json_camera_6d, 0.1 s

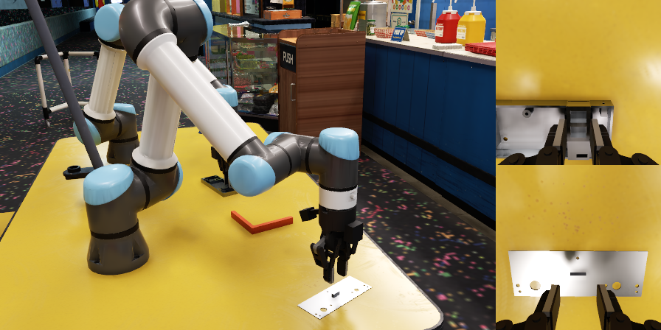R 185 217 1043, 3 95 32, 77 -23 60, 35. L -61 47 1640, 3 94 33, 51 27 -82, 21. Camera 618, -3 -95 -32
{"right": {"position": [0.185, 0.217, 1.043], "rotation": [-0.643, -0.227, 0.732, 0.765, -0.231, 0.601], "gripper": 0.035}, "left": {"position": [-0.061, 0.047, 1.640], "rotation": [0.858, -0.197, 0.475, 0.513, 0.268, -0.816], "gripper": 0.021}}

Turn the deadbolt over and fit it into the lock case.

{"right": {"position": [0.185, 0.217, 1.042], "rotation": [-0.642, -0.228, 0.732, 0.766, -0.231, 0.600], "gripper": 0.035}, "left": {"position": [-0.061, 0.049, 1.641], "rotation": [0.858, -0.196, 0.475, 0.513, 0.268, -0.816], "gripper": 0.017}}
